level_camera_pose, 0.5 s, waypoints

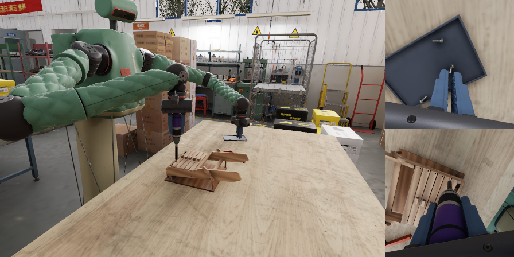R -57 265 836, 0 100 0, -97 0 -22, 34. L 311 461 1370, 0 100 1, 74 1 -68, 7. Camera 1248, 1 29 96, 100 -3 0
R486566459500600500403500478034 L578615593500600501574501432007

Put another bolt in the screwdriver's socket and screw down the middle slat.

R486566459500600500403500478024 L578618592500600500577500436017
